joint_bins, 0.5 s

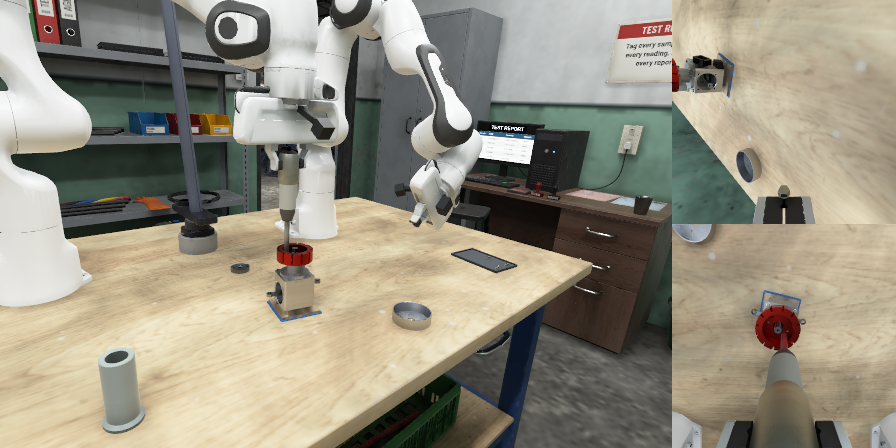R joints 4 -5 41 129 4 55 43, 415 7 291, -1 0 -100, 0 -100 0, 37. L joints -73 8 54 150 47 53 -48, 438 376 132, 0 -71 -71, -15 70 -70, 2. Camera 1004 -402 389, -71 64 -28, 66 75 5

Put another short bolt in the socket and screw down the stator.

128 128 128 128 128 128 128 0 136 117 134 146 177 162 202 1
